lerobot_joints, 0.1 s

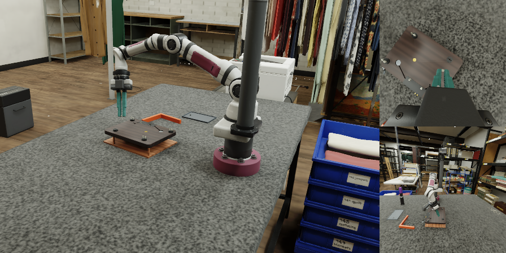R joints 9 61 50 -15 101 -153, 495 -5 112, -20 32 -93, 94 34 -8, 7. Camera -286 1144 587, 36 -86 -36, -92 -40 4
{"j1.pos": 8.6, "j2.pos": 60.9, "j3.pos": 49.9, "j4.pos": -14.6, "j5.pos": 101.2, "j6.pos": -153.2, "grip.pos": 8}

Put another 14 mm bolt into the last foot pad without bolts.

{"j1.pos": 7.8, "j2.pos": 63.5, "j3.pos": 48.9, "j4.pos": -8.2, "j5.pos": 99.6, "j6.pos": -158.6, "grip.pos": 9}
